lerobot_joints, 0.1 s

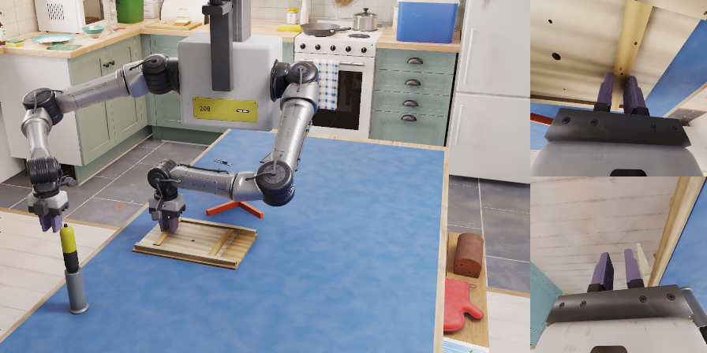R joints 60 65 -78 99 -105 77 -147, 480 -410 80, 0 0 -100, -3 100 0, 21. L joints 57 2 -91 97 60 -93 90, 343 -111 38, -5 1 -100, -10 -100 -1, 20. Torso joints 483. Base. Camera 1761 478 877, -89 -19 -41, -20 98 0
{"right_j1.pos": 60.3, "right_j2.pos": 65.2, "right_j3.pos": -78.3, "right_j4.pos": 99.1, "right_j5.pos": -104.6, "right_j6.pos": 77.0, "right_j7.pos": -147.3, "right_grip.pos": 22, "left_j1.pos": 57.0, "left_j2.pos": 1.8, "left_j3.pos": -91.1, "left_j4.pos": 97.4, "left_j5.pos": 59.6, "left_j6.pos": -92.7, "left_j7.pos": 89.8, "left_grip.pos": 21, "t1.pos": 482.6, "forward.pos": 0.0, "left.pos": 0.0, "turn_left.pos": 0.0}

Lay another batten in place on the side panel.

{"right_j1.pos": 60.3, "right_j2.pos": 65.3, "right_j3.pos": -78.3, "right_j4.pos": 99.1, "right_j5.pos": -104.6, "right_j6.pos": 77.0, "right_j7.pos": -147.4, "right_grip.pos": 22, "left_j1.pos": 56.9, "left_j2.pos": 1.7, "left_j3.pos": -91.3, "left_j4.pos": 97.3, "left_j5.pos": 59.2, "left_j6.pos": -92.5, "left_j7.pos": 89.9, "left_grip.pos": 0, "t1.pos": 482.6, "forward.pos": 0.0, "left.pos": 0.0, "turn_left.pos": 0.0}
